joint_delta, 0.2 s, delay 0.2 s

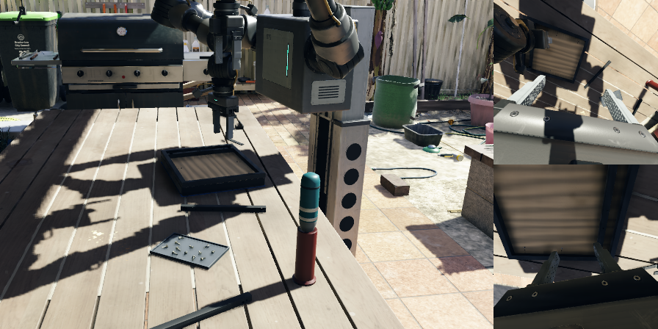R joints 107 -6 -103 127 -68 5 30, 315 0 119, -1 0 -100, 22 -97 0, 66. L joints 139 27 -96 128 -74 45 -162, 358 157 364, -1 0 -100, -5 100 1, 110. Torso joints 661. Base. Camera 804 1387 543, -36 -87 -34, -93 38 2

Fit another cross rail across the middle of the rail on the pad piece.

R500500500498500501498500 L465526381515542424761475 B500500500
